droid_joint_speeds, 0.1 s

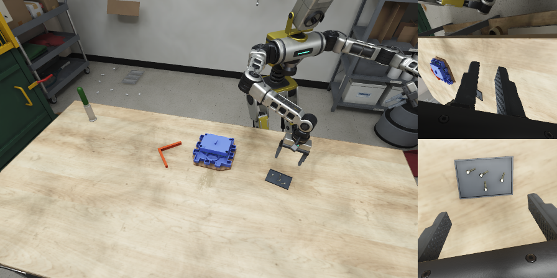R joints 96 43 -110 75 -89 81 73, 529 -320 137, -1 -16 -99, -66 -74 12, 95. L joints 85 40 -77 47 -58 113 134, 493 271 245, -41 -56 -72, 74 25 -62, 21. Torso joints 400. Base. Camera 1055 -922 983, -65 27 -71, 38 92 0

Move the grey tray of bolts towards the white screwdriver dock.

[-0.08, -0.05, 0.09, -0.21, 0.04, -0.05, -1.35, 0.14, 0.00, 0.00, 0.00, 0.00, 0.00, 0.00, 0.00, 0.81, 0.000, 0.000, 0.000, 0.00]
